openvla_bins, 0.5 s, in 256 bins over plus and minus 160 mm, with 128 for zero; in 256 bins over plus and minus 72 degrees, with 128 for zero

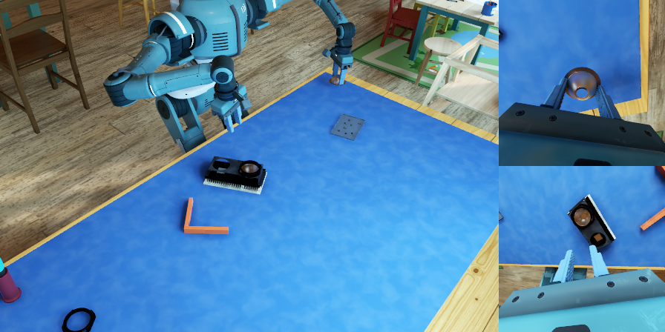R -46 -128 1418, 13 64 76, -60 66 -46, 30. L 376 -373 1969, -3 78 63, -28 -61 74, 53. Base. Camera 1056, 2 -76 -65

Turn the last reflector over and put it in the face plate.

153 121 151 165 165 146 28 96 140 63 104 132 153 99 128 128 128
